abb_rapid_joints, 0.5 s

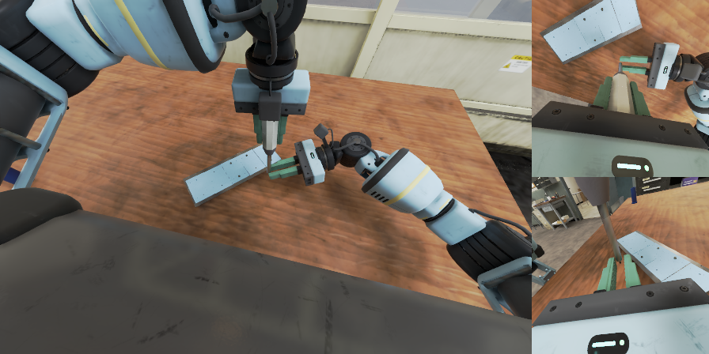R joints 84 25 -68 86 -50 59 -80, 456 55 851, -36 90 -24, 93 37 0, 15. L joints 129 24 -82 106 -80 99 93, 452 65 983, 0 0 -100, 17 -99 0, 30. Torso joints 360. Base. Camera 198 15 1246, 51 12 -85, 22 -97 0
T_ROB_R: MoveAbsJ [83.6,24.8,-68.4,85.6,-50.0,58.9,-80.1], vmax, fine, tool0;
T_ROB_R: g_MoveTo 14.9;
T_ROB_L: MoveAbsJ [128.7,24.4,-82.1,105.8,-79.7,98.6,92.6], vmax, fine, tool0;
T_ROB_L: g_MoveTo 29.6;
Set_torso [359.8];
Set_base [0.0,0.0,0.0];

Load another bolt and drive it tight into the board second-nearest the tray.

T_ROB_R: MoveAbsJ [83.4,27.9,-68.1,84.4,-50.3,62.2,-82.1], vmax, fine, tool0;
T_ROB_L: MoveAbsJ [129.6,24.6,-81.3,104.8,-78.7,99.7,91.8], vmax, fine, tool0;
T_ROB_L: g_MoveTo 14.5;
Set_base [0.1,0.1,0.0];
